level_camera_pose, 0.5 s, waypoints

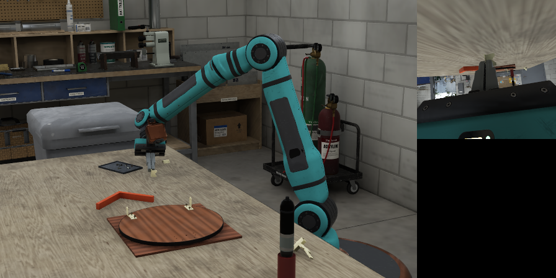R -217 607 2138, 10 60 -80, 98 8 18, 1. Camera 644, 0 23 97, 100 2 0
R446652784510560420598508518001

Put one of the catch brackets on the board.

R445655785514551415599500516000
